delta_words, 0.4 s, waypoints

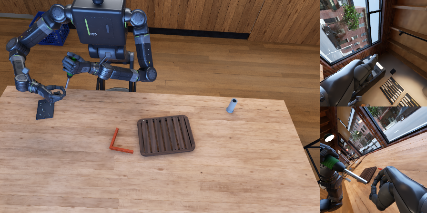R -446 906 773, 89 24 39, 40 3 -92, 0, tips 17 40 106, 19 53 107, 7 45 63, -10 43 56, -22 42 51. L -417 689 815, -84 -44 31, 17 33 93, 0, tips 66 -94 79, 22 -40 75, 5 -37 73, -11 -31 68, -28 -41 74. Base. Camera 1881, 4 79 61, 100 -6 0

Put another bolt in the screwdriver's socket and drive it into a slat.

R left 2 down 6 tipaway 0t501505497i501495497m500500501r500499501l500500500 L up 1 away 1 tipaway 0t498499500i500498494m500498494r500498495l500500499 B500500500
